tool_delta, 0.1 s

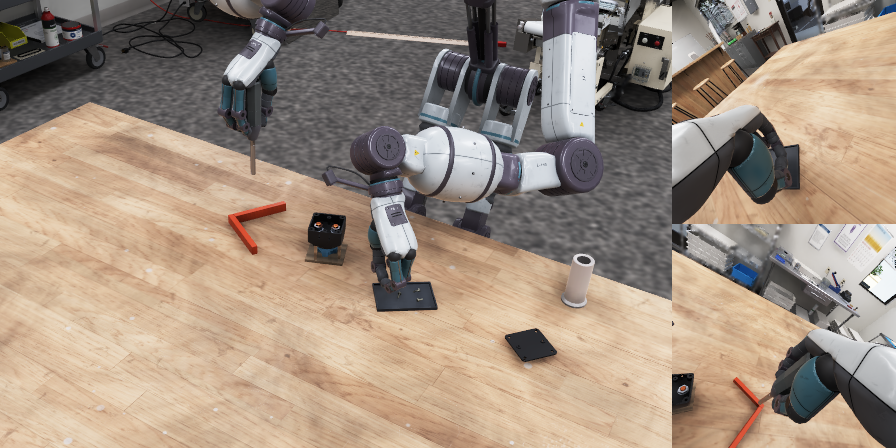R -151 696 1388, 0 100 -1, -73 -1 -69, 25, tips 22 33 153, 34 79 155, 9 77 155. L 118 909 1149, -5 100 -2, -45 0 89, 0, tips 25 -51 132, 28 -67 134, 9 -55 79. Base. Camera 1699, 1 56 83, 100 -3 0

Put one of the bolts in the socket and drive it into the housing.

R500500498500500500485t505533489i496483494m499485494 L500500500t500498498i501503498m500500500 B500500500
